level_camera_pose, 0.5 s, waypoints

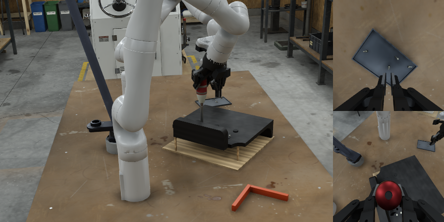R 104 540 1545, -31 82 48, 84 0 54, 37. L 210 756 2021, 0 100 -1, 56 1 83, 10. Camera 814, -2 38 92, 100 4 0
R526635636469582548584500554037 L552689755500600499556501583010

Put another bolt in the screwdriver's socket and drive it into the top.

R526635636469582548584500554027 L552692755500600500558500581010
